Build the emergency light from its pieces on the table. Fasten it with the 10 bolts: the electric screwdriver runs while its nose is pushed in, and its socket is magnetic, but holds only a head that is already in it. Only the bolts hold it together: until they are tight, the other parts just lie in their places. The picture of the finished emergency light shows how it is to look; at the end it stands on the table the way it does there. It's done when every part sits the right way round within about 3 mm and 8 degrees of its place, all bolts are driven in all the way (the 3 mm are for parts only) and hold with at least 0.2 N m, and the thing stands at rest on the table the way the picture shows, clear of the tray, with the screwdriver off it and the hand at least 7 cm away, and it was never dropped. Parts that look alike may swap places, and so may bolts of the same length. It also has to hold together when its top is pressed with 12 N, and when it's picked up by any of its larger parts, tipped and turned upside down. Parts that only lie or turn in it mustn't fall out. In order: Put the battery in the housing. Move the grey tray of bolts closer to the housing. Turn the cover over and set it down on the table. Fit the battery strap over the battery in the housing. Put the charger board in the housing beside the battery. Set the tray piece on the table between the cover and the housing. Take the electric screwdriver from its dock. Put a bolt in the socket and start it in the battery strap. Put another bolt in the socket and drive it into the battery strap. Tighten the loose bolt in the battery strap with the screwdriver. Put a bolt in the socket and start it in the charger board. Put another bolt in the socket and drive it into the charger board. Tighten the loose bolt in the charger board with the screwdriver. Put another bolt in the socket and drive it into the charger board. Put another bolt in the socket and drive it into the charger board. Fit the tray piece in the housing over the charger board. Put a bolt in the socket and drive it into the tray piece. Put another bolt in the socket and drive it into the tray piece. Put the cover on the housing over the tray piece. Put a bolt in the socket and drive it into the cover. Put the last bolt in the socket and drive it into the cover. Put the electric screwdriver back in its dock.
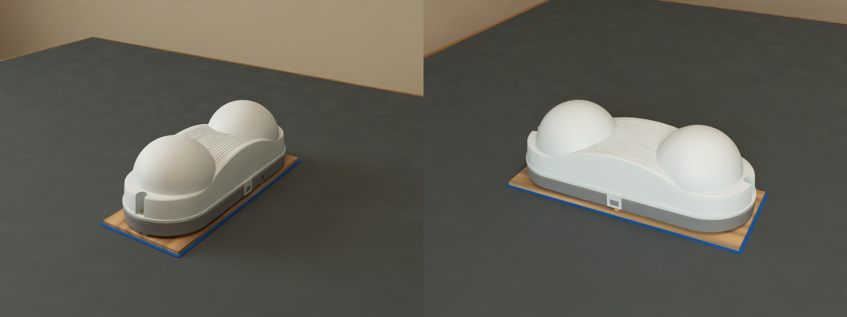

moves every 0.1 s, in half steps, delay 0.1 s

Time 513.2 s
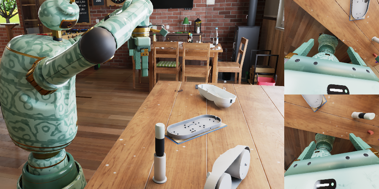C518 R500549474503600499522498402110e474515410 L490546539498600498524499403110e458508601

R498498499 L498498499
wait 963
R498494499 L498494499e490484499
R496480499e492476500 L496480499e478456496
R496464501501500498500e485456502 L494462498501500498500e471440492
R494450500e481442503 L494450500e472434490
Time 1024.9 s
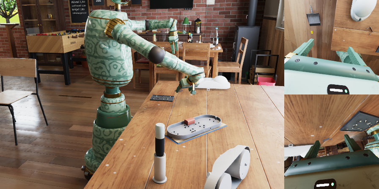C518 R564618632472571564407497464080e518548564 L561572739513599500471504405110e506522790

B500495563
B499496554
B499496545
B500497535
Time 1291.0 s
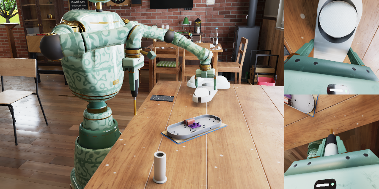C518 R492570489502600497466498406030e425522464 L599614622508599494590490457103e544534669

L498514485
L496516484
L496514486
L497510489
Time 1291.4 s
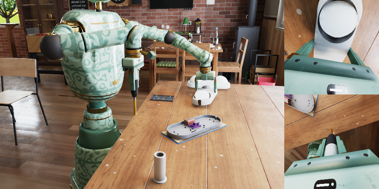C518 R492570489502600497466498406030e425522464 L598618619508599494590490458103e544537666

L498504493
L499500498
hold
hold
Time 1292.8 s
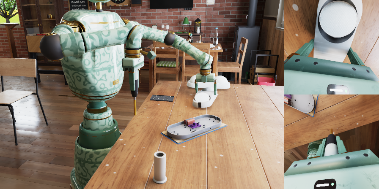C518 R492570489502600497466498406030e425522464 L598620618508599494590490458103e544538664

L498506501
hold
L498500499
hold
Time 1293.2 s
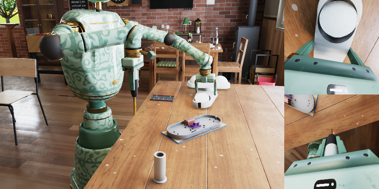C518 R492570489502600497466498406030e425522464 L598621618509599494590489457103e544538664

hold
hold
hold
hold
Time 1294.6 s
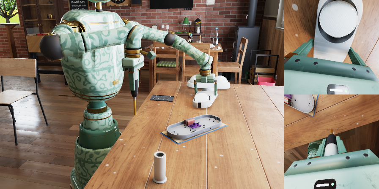C518 R492570489502600497466498406030e425522464 L598621618508599494590490457110e544538664

hold
L498494501
L498490501
L498482501
L498470501
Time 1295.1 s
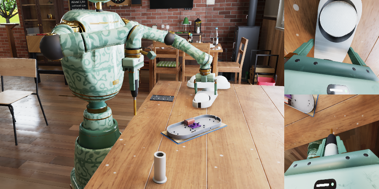C518 R492570489502600497466498406030e425522464 L598620618508599494590490457110e544537665

L497458503
L495448505
L495446505
L497450503
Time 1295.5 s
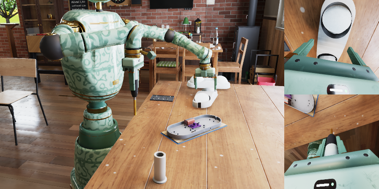C518 R492570489502600497466498406030e425522464 L597610619509599494590490457110e544533668

L498464501
L498484499
hold
hold
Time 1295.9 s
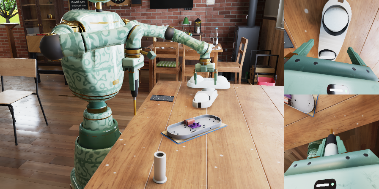C518 R492570489502600497466498406030e425522464 L597604619508599494590490457110e544530671

hold
hold
hold
hold
L499498502
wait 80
R500498500 L496500499498502499460
R506496502502494499500 L490500493500508500460
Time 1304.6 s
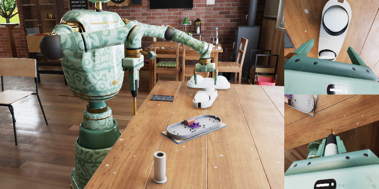C518 R492570489502600497466498406030e425522464 L597604619508599494590490457109e544530671

R516496502507488498500 L483502487502514501460
R527498501513482497500 L473506478502522501460
R535498501516476496500 L466510472501530502500
R539496501516472494500 L461510468501534502500
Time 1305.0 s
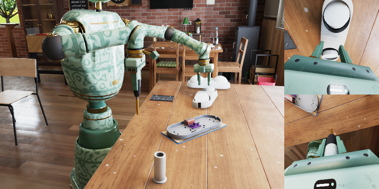C518 R496570489503600504476505403030e428524464 L592605615507600494583491446030e544531670

R539496503519472493500 L458510465501536502500
R539496503521472493500 L456512463502538501500
R537496502518472495500 L458512463502536501500
R539496501518470495500 L458512465501536502500
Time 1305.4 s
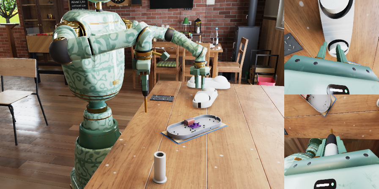C518 R505570490505598520498520402030e435527466 L584608607504600493566492425030e544532668

R539494501519470493500 L458510465501536502500
R537496502519472493500 L457508467501536502500
R537496502518472495500 L455508469501536502500e502502484
R537496502518470495500 L455510469501536502500
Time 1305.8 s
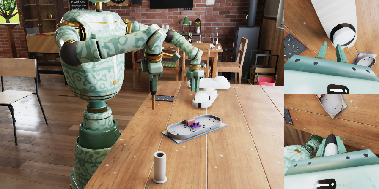C518 R513569490503594535520533408030e444530470 L575610600501600494543494410030e545534664

R537496500518470495500 L457510467501536502500
R537496500518472495500 L457512467501538502500
R537494502516472494500 L457510467502538501500
R535494501516474494500 L460508466502536501500
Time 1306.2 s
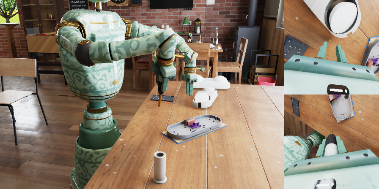C518 R521569490497589546538544419030e453530474 L567613593498600495520495402030e545535661

R531494502516476494500 L460508466501536502500
R523496500511482497500 L457508467501536502500
R515496500505488497500 L457508467502536501500
R506496502 L457510467502536501500
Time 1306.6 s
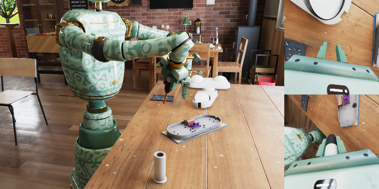C518 R528568490491583556553551432030e466528483 L559615586496600497493497400030e545538655

L455510467501536502500
L455508467501536502500
L459506470502536501500
L461506470502534501500
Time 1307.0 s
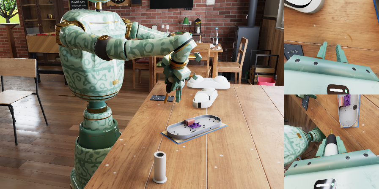C518 R528568490491583556555551434030e467527485 L549617578495600500466498406030e545540647

L464508471501530502500
L473506478501522502500
L485504487500514500500
L493500496
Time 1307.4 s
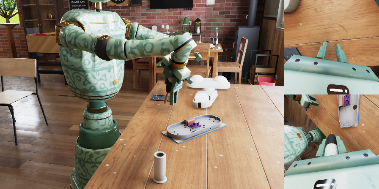C518 R528568490491583556555551434030e467527485 L542619572494600502445499416030e544542640

hold
L499498502500500500500
hold
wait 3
B500499504
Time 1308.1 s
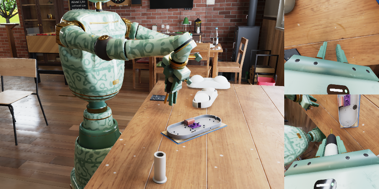C518 R528568490491583556555551434030e467527485 L541619572494600502444499417030e544542640

B500496513
B499492524
B498489535
L498498499 B498486546
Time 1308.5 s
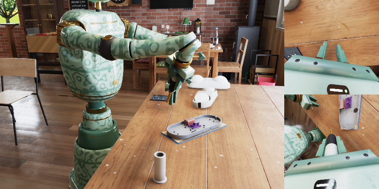C518 R533568493488583555558551437030e471527485 L542619575494600502448499415030e541542643

B499483555
B499480564
B498478569
B498476575
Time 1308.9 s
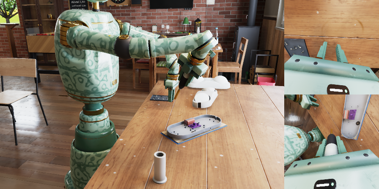C518 R546568507479583552568551448030e485527487 L541619589494600501464499407030e530542654

B499476578
B499475580
B498475578
B498476576
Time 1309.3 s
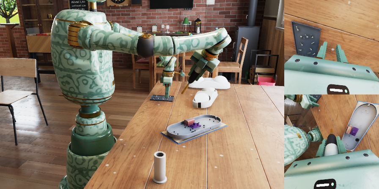C518 R560568528467583546579551465030e505527494 L536619606494600499486499401030e510542667

B498477573
B498479567
R500498500 B499481560
B499484550
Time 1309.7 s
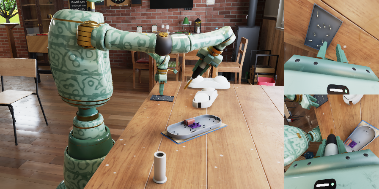C518 R568568549458583538584551482030e522527505 L527619620494600498507499400030e489542675

B499488540
B499491530
B499494519
hold
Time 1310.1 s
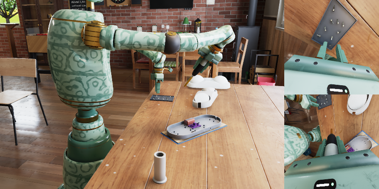C518 R570568560454583533586551492030e530527513 L522619627494600497518499402030e477542677

hold
hold
hold
hold
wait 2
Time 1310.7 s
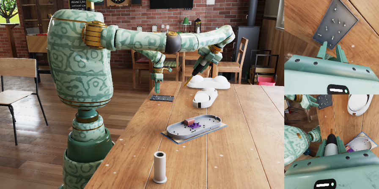C518 R570568561454583533586551492030e531527514 L522619627494600498519499402030e475542677

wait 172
L498502499500500500479
L498510499
L501520498
L501532498501502498500
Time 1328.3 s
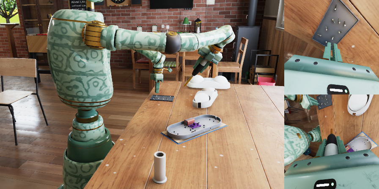C518 R570568561454583533586551492030e531527514 L522620627494600498519499402008e475544677

L499536498
L499532498
L500524500
L501514498
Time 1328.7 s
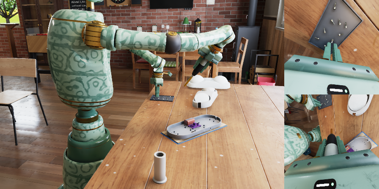C518 R570568561454583533586551492030e531527514 L522628627495600498518499402008e475548675

L499506498
hold
hold
hold
